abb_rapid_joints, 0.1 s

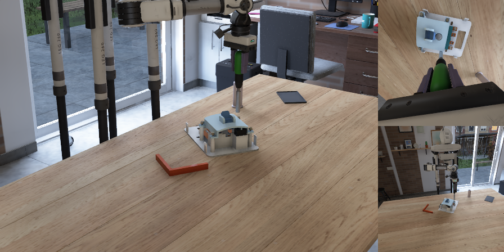R joints 62 98 -84 116 99 -92 154, 678 -26 257, 0 0 -100, -99 17 0, 35. Torso joints 690. Base. Camera 1661 -1575 779, -57 73 -37, 79 61 0
MoveAbsJ [61.9,97.6,-84.0,115.6,99.3,-91.9,154.1], vmax, fine, tool0;
g_MoveTo 34.5;
Set_torso [689.9];
Set_base [0.0,0.0,0.0];

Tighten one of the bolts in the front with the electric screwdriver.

MoveAbsJ [61.6,97.3,-84.3,115.6,98.9,-91.7,154.3], vmax, fine, tool0;
g_MoveTo 24.5;
Set_base [0.0,0.2,0.0];
